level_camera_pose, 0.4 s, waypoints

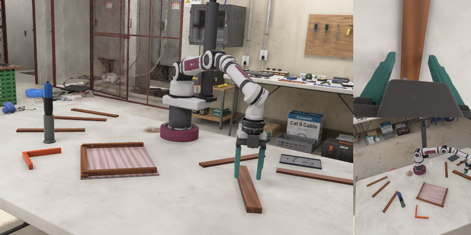R 237 422 1047, -1 100 0, -100 -1 5, 55. Camera 468, 1 24 97, 100 -5 0
R559606512499600500400499505055

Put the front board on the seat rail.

R559612511500600500400500505055
